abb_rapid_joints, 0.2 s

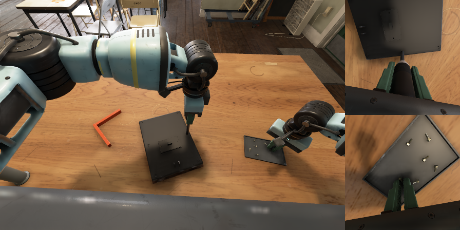R joints 86 67 -84 106 -107 74 -96, 438 -379 15, -1 0 -100, 69 73 -1, 7. L joints 117 6 -97 87 -88 84 -9, 472 -39 154, 0 1 -100, 100 0 0, 31. Torso joints 419. Base. Head 3 54. Camera 181 4 557, 59 3 -81, 5 -100 0
T_ROB_R: MoveAbsJ [86.2,67.0,-83.5,105.7,-106.7,73.6,-96.2], vmax, fine, tool0;
T_ROB_R: g_MoveTo 7.1;
T_ROB_L: MoveAbsJ [116.8,5.8,-96.9,86.9,-88.0,83.8,-8.9], vmax, fine, tool0;
T_ROB_L: g_MoveTo 30.7;
Set_torso [419.0];
Set_base [0.0,0.0,0.0];
Set_head [2.9,53.9];

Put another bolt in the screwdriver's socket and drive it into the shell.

T_ROB_R: g_MoveTo 17.1;
T_ROB_L: MoveAbsJ [116.8,5.9,-96.8,87.2,-88.2,83.5,-8.7], vmax, fine, tool0;
T_ROB_L: g_MoveTo 0.7;
Set_base [0.1,-0.1,0.0];
